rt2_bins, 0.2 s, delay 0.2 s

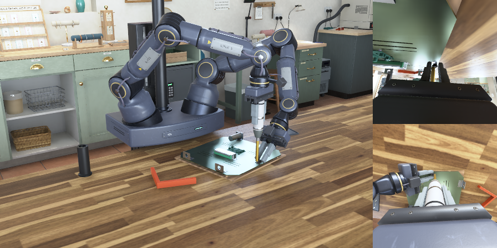R 512 90 184, 0 0 -100, 28 -96 0, 35. L 510 112 34, 16 -72 -67, 98 21 1, 17. Base. Camera 1546 -836 614, -81 50 -31, 53 85 -2

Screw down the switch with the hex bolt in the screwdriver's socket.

0 128 128 128 128 128 128 255 128 128 128 128 128 128 215 128 128 128
